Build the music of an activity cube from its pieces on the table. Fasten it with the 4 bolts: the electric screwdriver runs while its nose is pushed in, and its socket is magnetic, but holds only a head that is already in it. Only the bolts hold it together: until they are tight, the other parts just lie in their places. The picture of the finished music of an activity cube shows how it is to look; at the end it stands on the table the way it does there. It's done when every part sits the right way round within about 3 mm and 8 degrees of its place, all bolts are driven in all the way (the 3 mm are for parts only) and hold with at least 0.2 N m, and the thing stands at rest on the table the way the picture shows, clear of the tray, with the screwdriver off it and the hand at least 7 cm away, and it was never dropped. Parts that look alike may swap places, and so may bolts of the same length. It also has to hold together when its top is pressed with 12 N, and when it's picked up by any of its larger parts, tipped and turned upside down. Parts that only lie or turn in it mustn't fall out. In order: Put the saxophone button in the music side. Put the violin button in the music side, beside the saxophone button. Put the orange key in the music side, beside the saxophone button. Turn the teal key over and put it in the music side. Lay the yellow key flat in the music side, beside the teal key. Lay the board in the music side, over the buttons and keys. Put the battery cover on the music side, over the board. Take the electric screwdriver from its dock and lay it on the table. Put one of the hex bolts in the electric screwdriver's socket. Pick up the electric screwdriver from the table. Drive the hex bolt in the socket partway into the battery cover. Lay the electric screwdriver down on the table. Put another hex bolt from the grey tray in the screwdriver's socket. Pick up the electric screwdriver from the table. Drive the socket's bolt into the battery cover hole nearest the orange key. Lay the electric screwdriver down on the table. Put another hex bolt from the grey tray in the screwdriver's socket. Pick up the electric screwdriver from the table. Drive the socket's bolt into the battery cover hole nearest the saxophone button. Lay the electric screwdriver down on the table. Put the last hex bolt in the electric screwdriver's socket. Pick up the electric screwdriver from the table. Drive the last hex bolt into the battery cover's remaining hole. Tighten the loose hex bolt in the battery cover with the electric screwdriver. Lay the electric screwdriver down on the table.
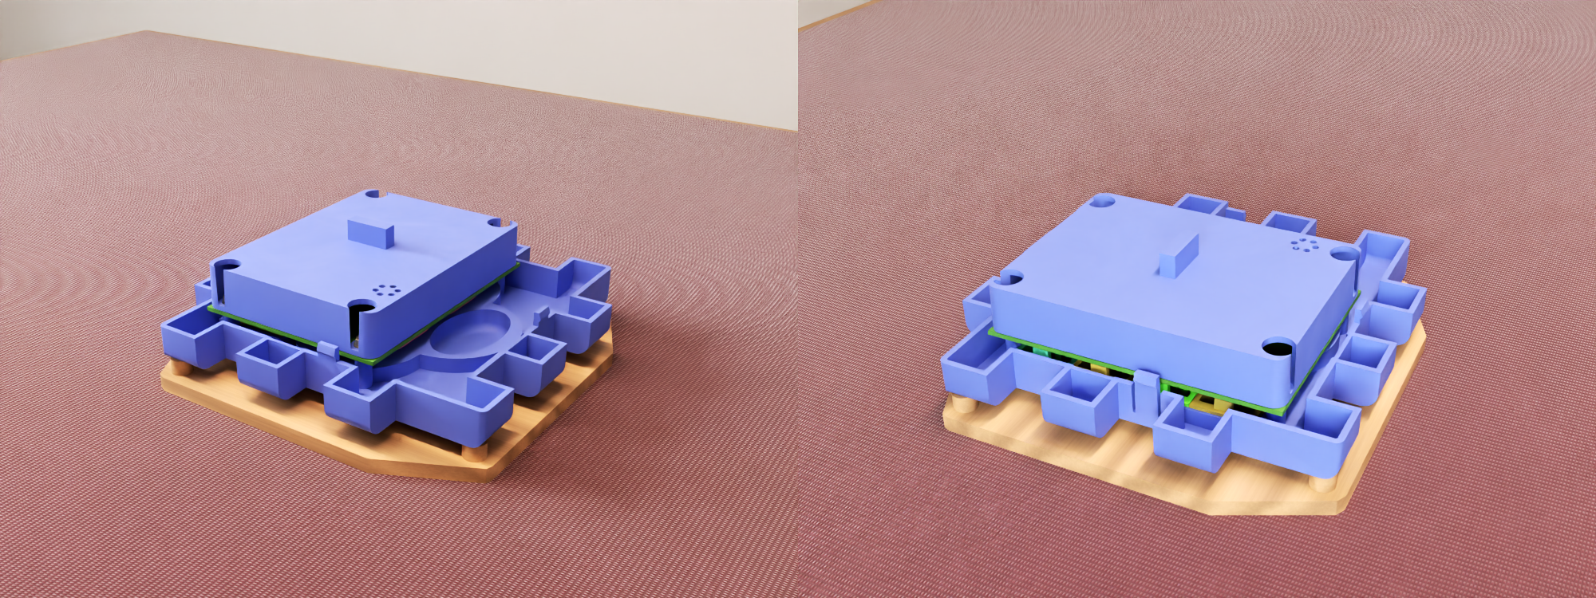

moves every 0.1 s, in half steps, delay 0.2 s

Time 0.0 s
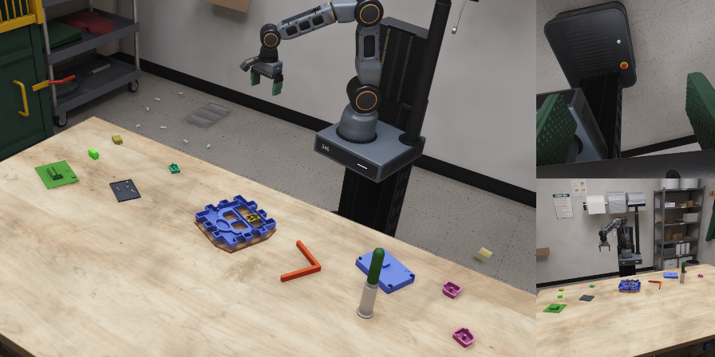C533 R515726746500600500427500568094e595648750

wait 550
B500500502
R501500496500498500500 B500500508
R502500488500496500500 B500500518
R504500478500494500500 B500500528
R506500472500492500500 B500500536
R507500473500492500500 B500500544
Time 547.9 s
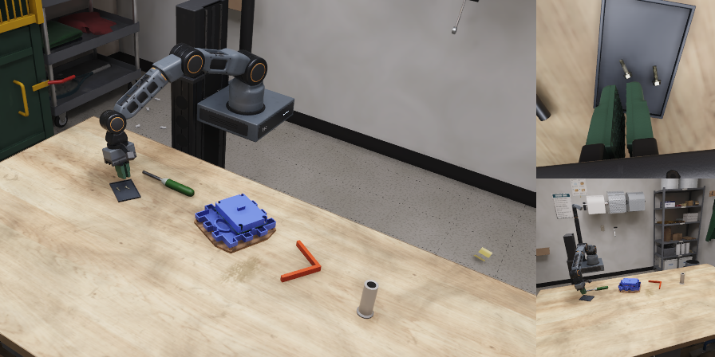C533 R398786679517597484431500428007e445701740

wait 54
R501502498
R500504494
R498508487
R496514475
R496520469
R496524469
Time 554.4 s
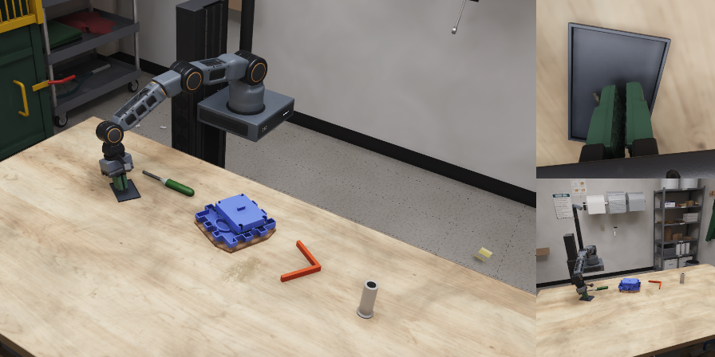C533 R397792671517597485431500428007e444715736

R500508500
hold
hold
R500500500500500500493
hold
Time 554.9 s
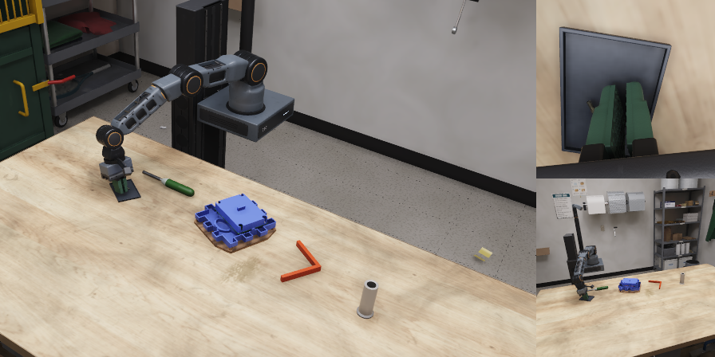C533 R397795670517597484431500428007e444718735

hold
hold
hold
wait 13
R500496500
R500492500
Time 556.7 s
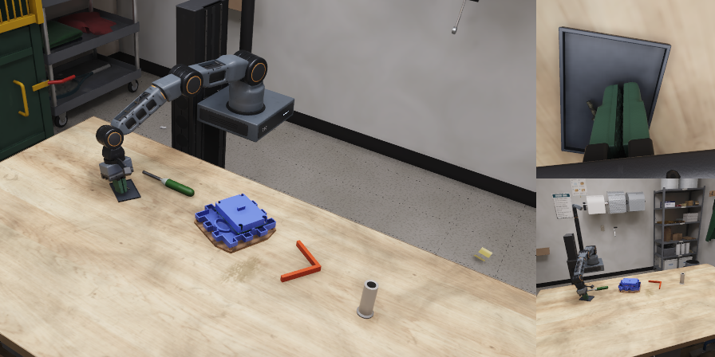C533 R397795670517597484431500428003e444718735

R500486500
R502480501500502500500
R501474504503508499500
R502472507507516498500
R502472513514528496500
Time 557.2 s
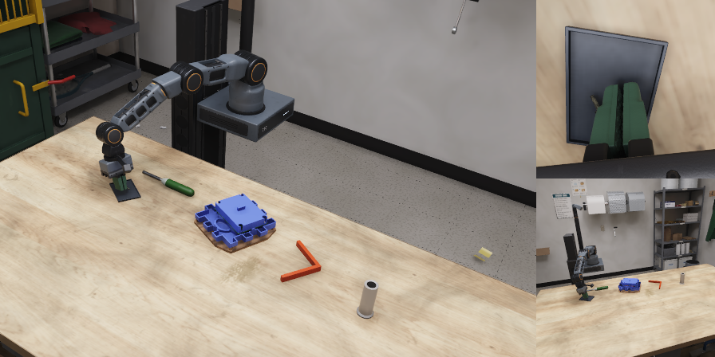C533 R397792670516597484430500429003e444716735

R503474520522540493500
R504474525524550493500
R504474525527554495500
R505474527529556497500
R505478527528556499500
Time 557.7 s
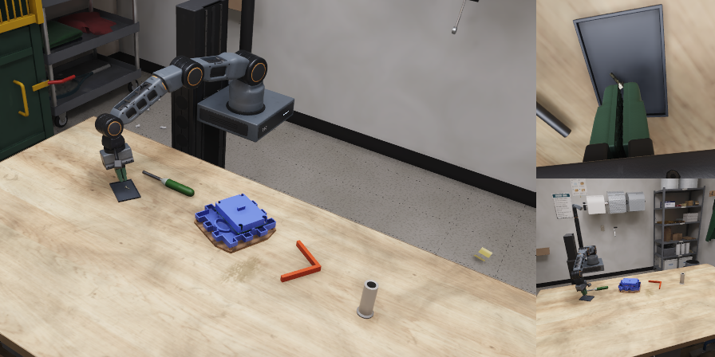C533 R398785675517598495410513458003e445711736

R503480527527558501500
R503488527528558504500
R504492525528556506500
R506496525529556508500
R505498527528556510500
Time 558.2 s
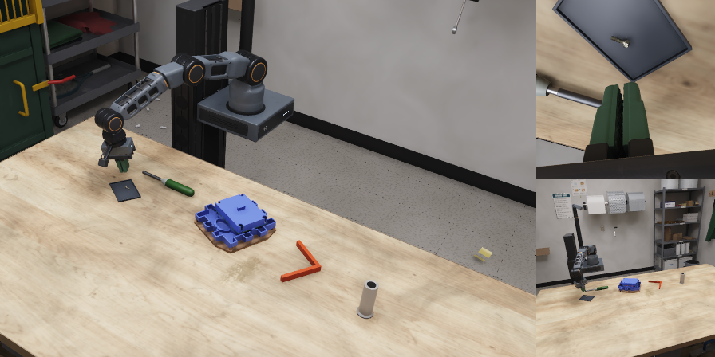C533 R399780681518598509402517508003e446708736

R505500527528556512500
R503498527529556514500
R503498527528556516500
R504502525527554518500
R503504527527554520500
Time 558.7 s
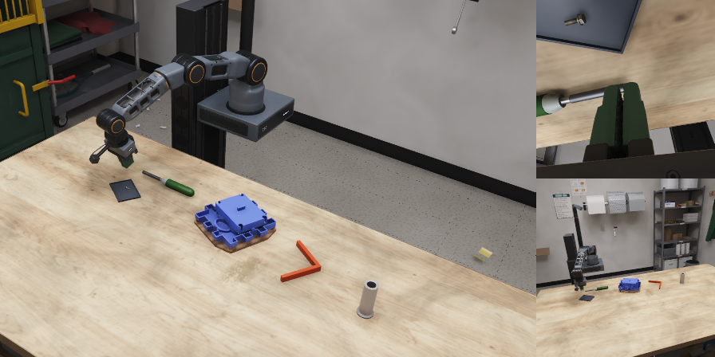C533 R400779689517595527423496564003e447708735

R503508527528556523500
R503514527529554525500
R504520525529554527500
R504524525528554529500
R504522525525550530500
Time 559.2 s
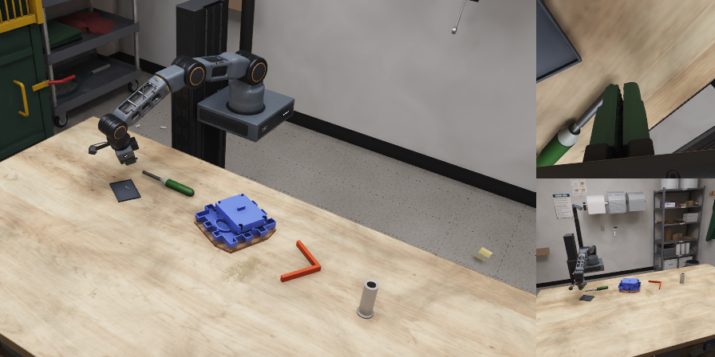C533 R401782696516589543467464587003e447710735

R504524525525548532500
R506524519522540529500
R505524515517530523500
R506524508510520514500
R506520502504510506500
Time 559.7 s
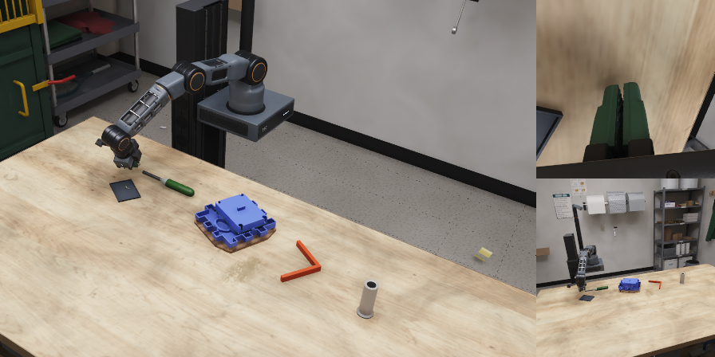C533 R402788702514582555518443580003e447714734

R504514499501504503500
R503510499
hold
hold
hold
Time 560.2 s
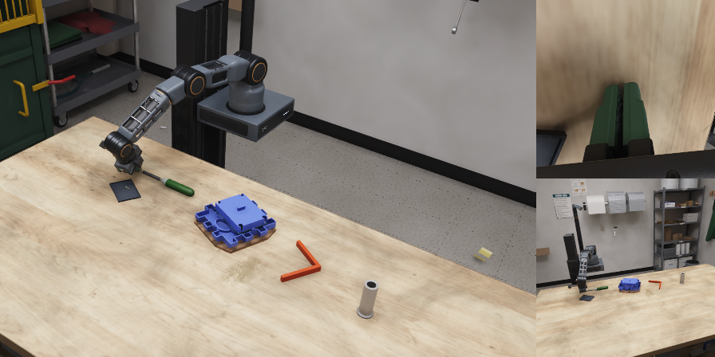C533 R403793703514581557526441576003e447718733

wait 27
R503500499
R503502499
hold
R503504499
R503506499
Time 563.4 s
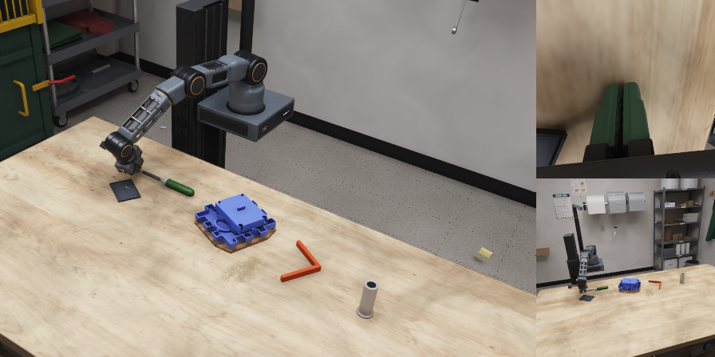C533 R404793703514581557526441576003e447718733

R505506498502500501500
R505504498
R505502498
hold
R503500499499500502500
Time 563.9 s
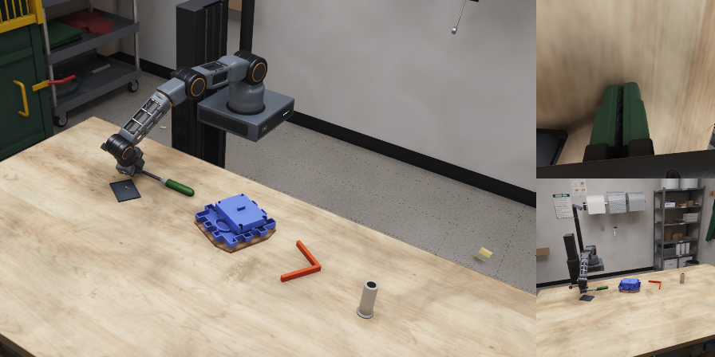C533 R405794702514580558527441576003e448719732

R503500499501500503500
R503502499502500505500
R503502499504502508500
R503502499501502509500
R503502499494502511500
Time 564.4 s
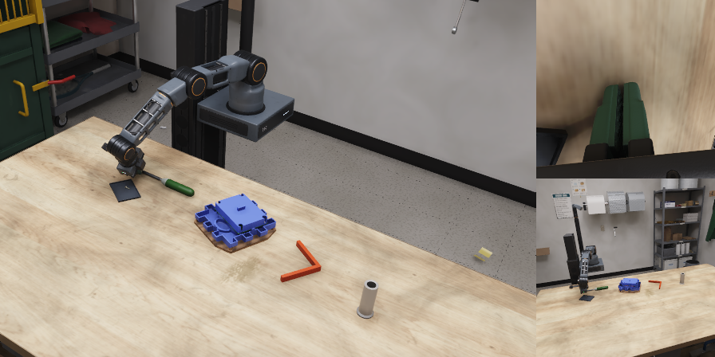C533 R405794702512580559528441575003e448718732

R503500497486504516500
R503498499478504520500
R503498499472504520500
R501498498470506519500
R501498498472506520500
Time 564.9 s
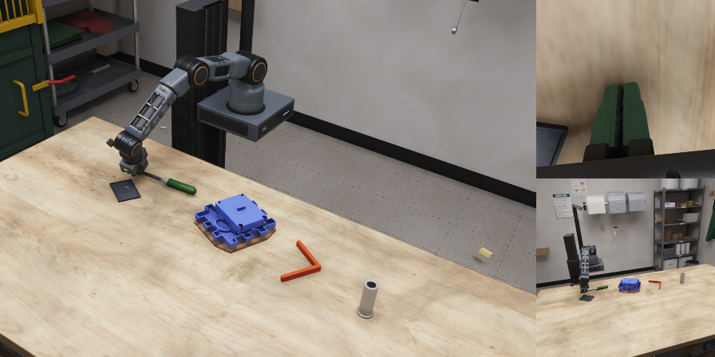C533 R405794702501587549538454580003e450708732

R503498499471504522500
R503496499471502522500
R503496499471502522500
R501498498469502521500
R501498498470502519500
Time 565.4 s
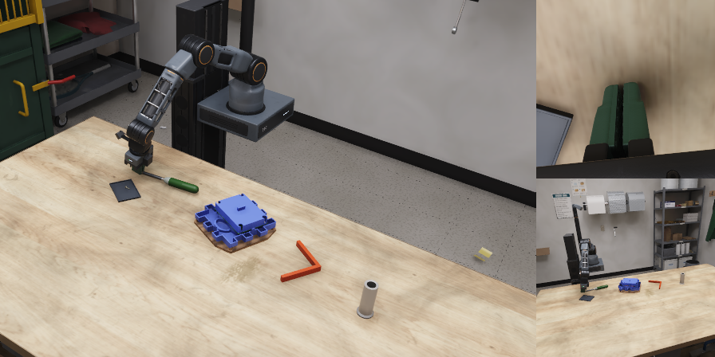C533 R406794701485596524547485587003e453691738

R500498500472502520500
R501498498472502520500
R501498498477500517500
R501498496486498514500
R503498497496498511500
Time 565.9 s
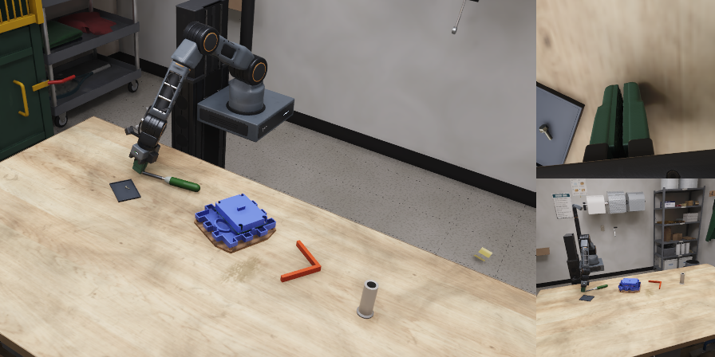C533 R406793701468595501549515586003e457681742

R503498497501498509500
R505498498504498508500
R503498497504498506500
hold
hold
